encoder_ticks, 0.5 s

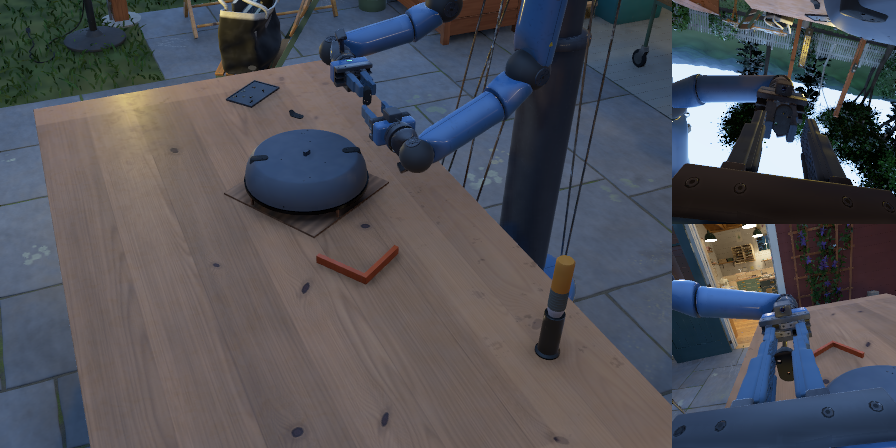R joints 4 -4 84 88 -93 79, 398 -14 1005, 1 100 -2, 100 -1 1, 22. L joints 9 -1 74 87 -99 -107, 398 44 976, 0 -100 0, 100 0 0, 40. Torso joints 802. Base. Camera 1086 1561 1855, -29 -75 -59, -93 37 -1
2092,1999,3008,3052,990,2949,22,2155,2036,2895,3040,922,830,40,802,0,0,2048

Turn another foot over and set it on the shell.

2078,2004,3000,3065,997,2953,11,2155,2036,2894,3040,922,830,40,802,0,0,2048
